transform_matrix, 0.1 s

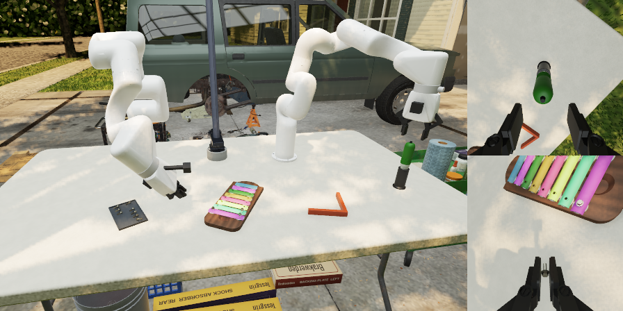R 432 -183 841, -30 54 -79, 93 -4 -37, 11. L 424 694 999, 0 0 -100, 87 50 0, 60. Camera 1308 -144 1360, -90 16 -41, 17 99 0
right matrix: 0.230 0.926 -0.298 0.432 0.841 -0.035 0.539 -0.183 0.489 -0.375 -0.788 0.841; gripper: 0.011
left matrix: -0.496 0.869 0.000 0.424 0.869 0.496 0.001 0.694 0.001 0.001 -1.000 0.999; gripper: 0.060

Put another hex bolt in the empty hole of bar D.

right matrix: 0.275 0.923 -0.270 0.438 0.890 -0.139 0.433 -0.157 0.362 -0.360 -0.860 0.841; gripper: 0.000
